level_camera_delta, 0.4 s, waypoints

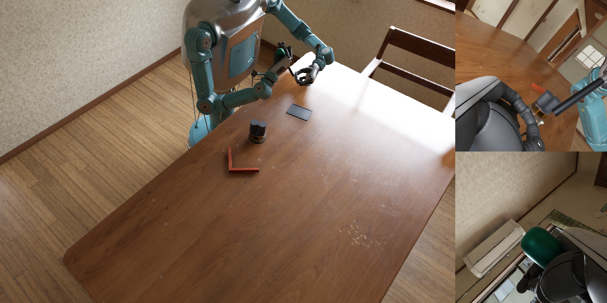R 244 903 1302, -1 -47 88, 87 -44 -22, 0, tips 10 52 118, 20 35 117, 6 40 75. L 329 1110 1307, -97 19 -14, -17 -16 97, 0, tips 18 -40 106, 20 -53 107, 7 -45 66. Base. Camera 2031, 1 79 61, 100 -1 0

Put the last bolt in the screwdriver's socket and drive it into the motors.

R500499500500500500500t510519490i503489492m500500495 L497495499508523511500t500498499i500502499m500500500 B500499500
